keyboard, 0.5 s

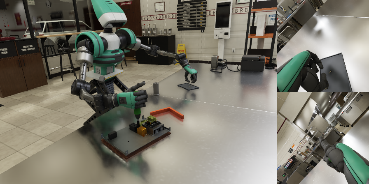R 23 284 836, 87 -6 48, 47 -11 -87, 0, tips 66 95 80, 22 43 75, 5 41 74, -12 39 73, -29 45 75. L 374 454 1461, 0 100 0, -69 0 73, 4, tips 17 -33 106, 18 -61 108, 7 -44 74, -10 -40 66, -21 -39 60. Base. Camera 484, -2 32 95, 100 6 0

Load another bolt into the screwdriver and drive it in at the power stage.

L> x1
